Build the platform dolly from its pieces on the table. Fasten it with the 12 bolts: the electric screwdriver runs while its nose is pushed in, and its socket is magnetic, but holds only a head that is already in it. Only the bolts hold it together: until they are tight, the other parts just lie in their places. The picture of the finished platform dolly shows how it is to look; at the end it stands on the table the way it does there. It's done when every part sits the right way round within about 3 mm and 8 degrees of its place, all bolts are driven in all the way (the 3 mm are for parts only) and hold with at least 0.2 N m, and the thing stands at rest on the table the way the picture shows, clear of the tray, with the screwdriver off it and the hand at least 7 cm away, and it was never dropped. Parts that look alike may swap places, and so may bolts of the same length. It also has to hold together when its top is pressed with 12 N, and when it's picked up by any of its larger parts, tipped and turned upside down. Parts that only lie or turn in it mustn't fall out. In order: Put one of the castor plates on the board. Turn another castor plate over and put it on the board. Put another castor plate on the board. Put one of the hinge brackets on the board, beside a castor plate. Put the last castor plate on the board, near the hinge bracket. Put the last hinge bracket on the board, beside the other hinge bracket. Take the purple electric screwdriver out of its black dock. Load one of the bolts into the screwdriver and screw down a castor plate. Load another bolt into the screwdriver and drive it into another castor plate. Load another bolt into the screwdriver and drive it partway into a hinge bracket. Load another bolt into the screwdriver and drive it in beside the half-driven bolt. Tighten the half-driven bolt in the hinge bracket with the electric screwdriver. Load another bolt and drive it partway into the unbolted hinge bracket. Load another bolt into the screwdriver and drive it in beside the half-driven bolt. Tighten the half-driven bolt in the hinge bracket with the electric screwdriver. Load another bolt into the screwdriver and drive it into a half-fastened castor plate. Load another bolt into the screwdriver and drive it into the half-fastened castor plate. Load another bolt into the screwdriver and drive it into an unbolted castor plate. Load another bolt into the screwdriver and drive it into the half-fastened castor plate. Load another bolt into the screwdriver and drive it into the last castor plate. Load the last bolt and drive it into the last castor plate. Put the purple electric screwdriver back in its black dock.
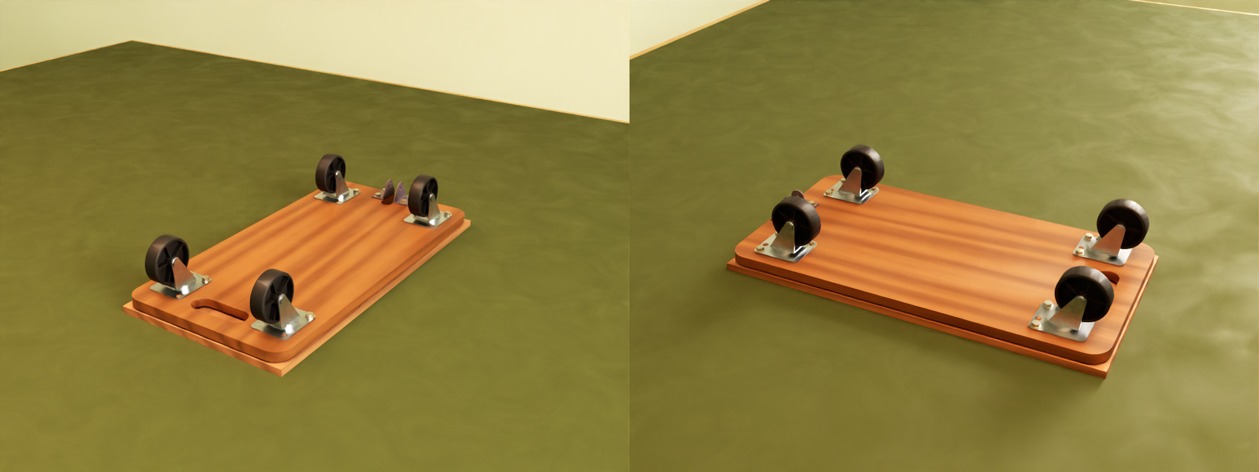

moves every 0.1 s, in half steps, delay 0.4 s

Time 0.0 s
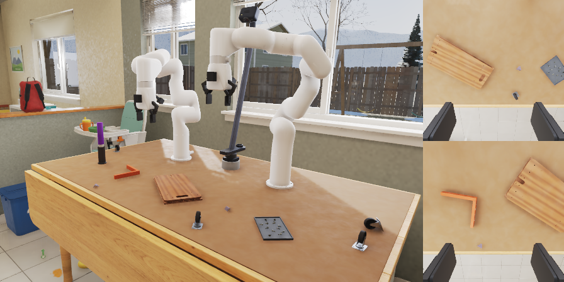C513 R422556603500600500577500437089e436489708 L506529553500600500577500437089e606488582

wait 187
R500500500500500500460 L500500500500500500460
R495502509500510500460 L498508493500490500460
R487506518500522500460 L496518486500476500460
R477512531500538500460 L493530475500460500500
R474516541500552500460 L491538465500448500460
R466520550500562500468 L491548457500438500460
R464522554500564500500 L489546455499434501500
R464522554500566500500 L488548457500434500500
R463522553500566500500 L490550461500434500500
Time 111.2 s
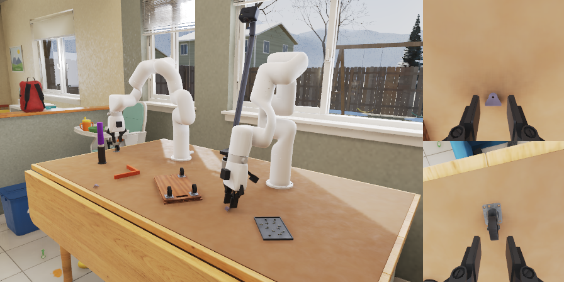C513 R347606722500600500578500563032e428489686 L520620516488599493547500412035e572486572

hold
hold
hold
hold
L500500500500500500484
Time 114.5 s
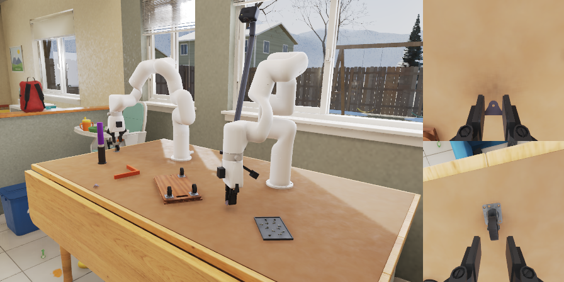C513 R347606722500600500578500563032e428489686 L520615516505600501524499403022e571486572

L496494496497540468500
L494494497494540468500e478512480
L496494496490540469500
L496494496489542471500
L496500499487542469500
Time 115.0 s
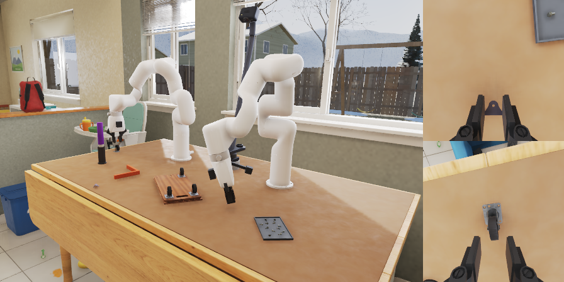C513 R347606722500600500578500563032e428489686 L520613515533594496487500401022e565489566

L497502500485540472500
L499506501483540474500
L496504502480540474500
L497508506479540476500
L495508506476542478500
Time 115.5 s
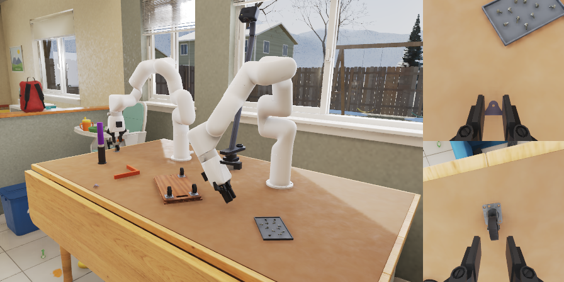C513 R347606722500600500578500563032e428489686 L519612514551581471451500413022e559491564

L497508503475542480500
L497506503476540481500
L497508506477538484500
L499510504480530490500
L500512503485520492500
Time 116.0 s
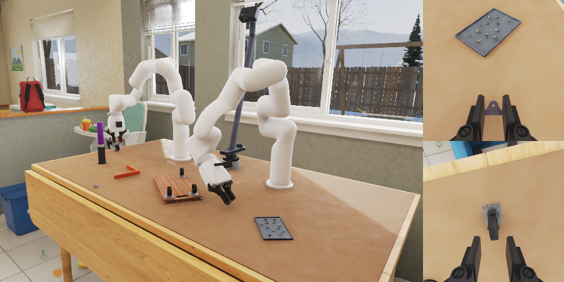C513 R347606722500600500578500563032e428489686 L518614514550561438423499437022e552493565

L501514501493510496500
L500520503
L503516500499502499500
hold
hold
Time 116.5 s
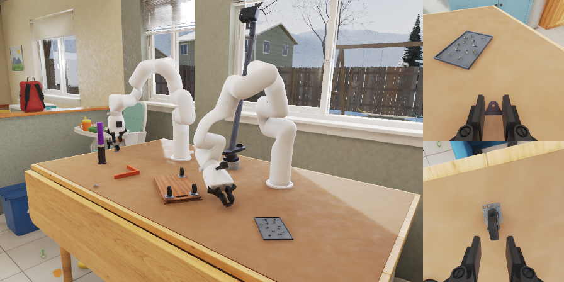C513 R347606722500600500578500563032e428489686 L517616514537543418409500459022e546496565

hold
hold
L500502500
L500504500
L500506500
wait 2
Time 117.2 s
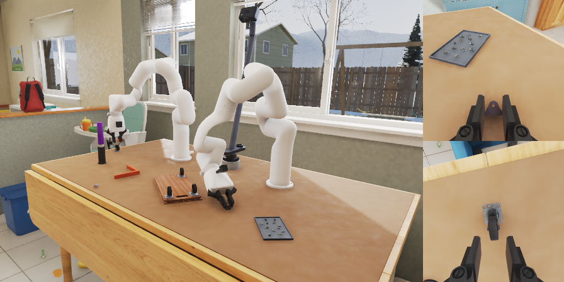C513 R347606722500600500578500563032e428489686 L517618514536542417408500461022e544498564

L499504501
L500506503
L499506504
L499506504
L499504504
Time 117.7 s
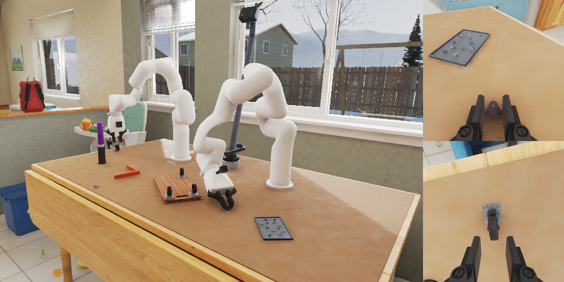C513 R347606722500600500578500563032e428489686 L517619514536542417408500461022e544498564

L499506504
L499506504
L499506504
hold
L500504503
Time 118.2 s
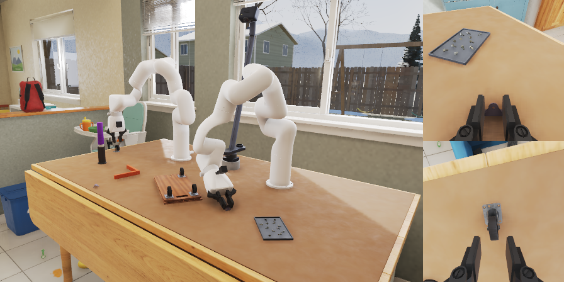C513 R347606722500600500578500563032e428489686 L517620515536542416408500461023e543499564

hold
L499504504
hold
hold
hold
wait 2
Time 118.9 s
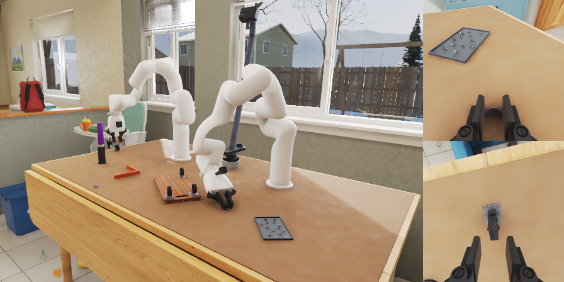C513 R347606722500600500578500563032e428489686 L517621516536541416408500461022e542499564

hold
L499504501501500501517e494496522
L500502500
L501498499
hold
L503498497
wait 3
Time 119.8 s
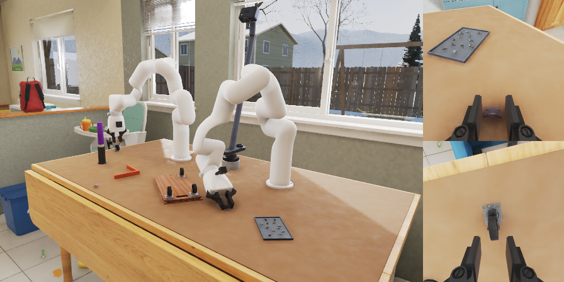C513 R347606722500600500578500563032e428489686 L517621516536542416408500461039e542499566

hold
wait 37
L500494500506500503500
L500488500512500505500
L499480501517500508500
L499474504526500510500
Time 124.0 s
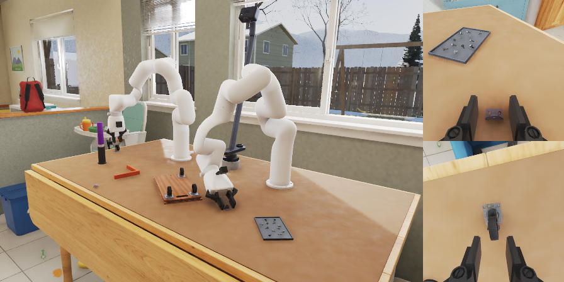C513 R347606722500600500578500563032e428489686 L517620515536542417408500461039e542499566

L497464503530500514500
L501462501533502514474
L500446500530512511500
L499424499529524510500
L496414502527536509500
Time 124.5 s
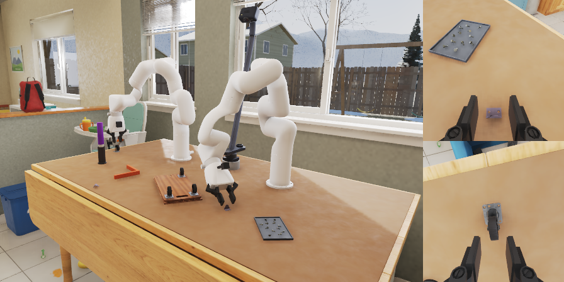C513 R347606722500600500578500563032e428489686 L517614516532559426408500461039e557490571

L501410499524542506500
L503422500524546503500
L503436500526548502500
L503460500525548499500
L500480500527548497500
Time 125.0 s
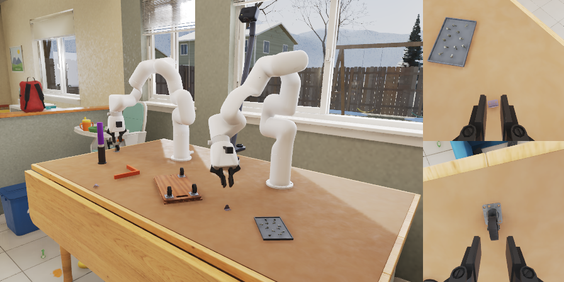C513 R347606722500600500578500563032e428489686 L517594516510578439401501485013e585484591

L503496500527548494500
L501496499524548495500
L503502500522548490500
L501504499522546488500
L504516498521548486500
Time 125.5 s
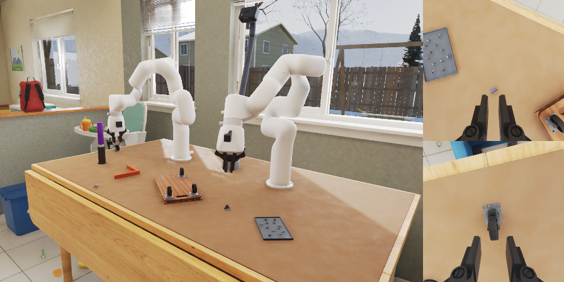C513 R347606722500600500578500563032e428489686 L517585516488591459405501530013e602487595

L506534500519548485500
L506560500518548484500
L503582500516546482500
L504594504513542482500
L503588506509538484500
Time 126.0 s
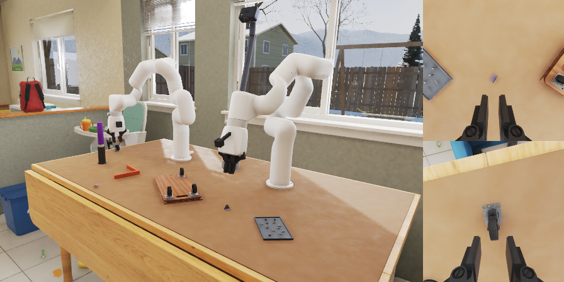C513 R347606722500600500578500563032e428489686 L518588516487598484427501568013e602487585

L503566503505528488500
L503546500504518493500
L500522497500508497500
L499508499
hold
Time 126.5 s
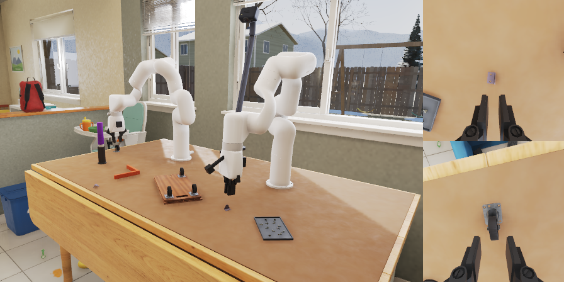C513 R347606722500600500578500563032e428489686 L519610517499600498457501590013e577485576

L501500501500500500500
hold
L500500500
hold
hold
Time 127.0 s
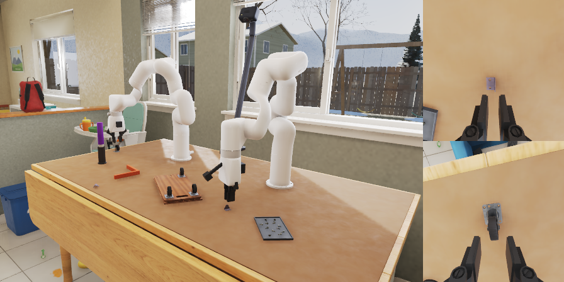C513 R347606722500600500578500563032e428489686 L519613516501600498460502592013e573485576

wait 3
L500504500
L499516501
L497526503
L497530503
L499524501
L500518500
L501512499
